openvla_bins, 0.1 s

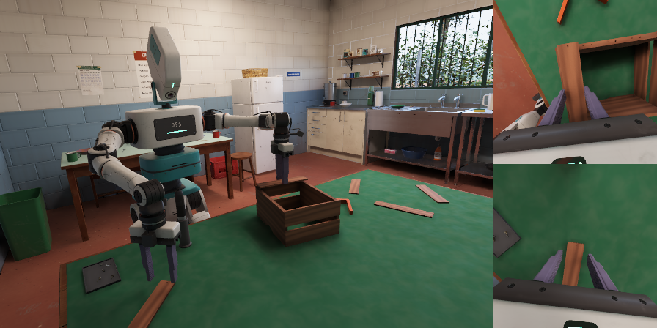R -243 324 802, 5 96 26, 98 0 -19, 62. L 157 66 1217, 5 96 27, 33 23 -91, 46. Base. Camera 555, -5 -96 -26

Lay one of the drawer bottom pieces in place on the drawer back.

128 128 128 128 128 128 123 128 129 128 128 128 128 71 128 128 128
